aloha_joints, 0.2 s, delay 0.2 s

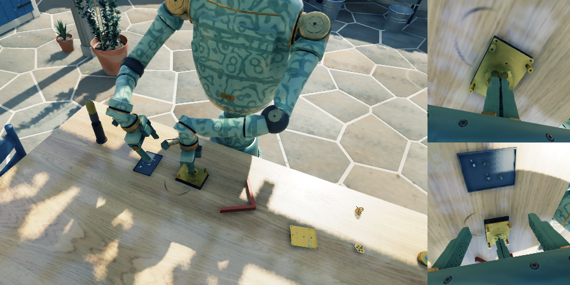R joints 36 31 -36 91 109 -124 -23, 423 -191 131, -22 32 -92, -96 -22 15, 90. L joints 58 1 -88 73 85 -101 31, 399 -36 63, 0 5 -100, -96 -27 -2, 2. Torso joints 399. Base. Camera 1051 320 983, -64 -26 -72, -41 91 3
[1.010, 0.016, -1.542, 1.273, 1.476, -1.762, 0.542, 0.02, 0.627, 0.547, -0.636, 1.580, 1.903, -2.168, -0.400, 0.82, 0.399, 0.000, 0.000, 0.000]

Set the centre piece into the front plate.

[1.002, 0.025, -1.538, 1.277, 1.465, -1.742, 0.527, 0.00, 0.627, 0.547, -0.636, 1.580, 1.903, -2.168, -0.400, 0.82, 0.399, 0.000, 0.000, 0.000]
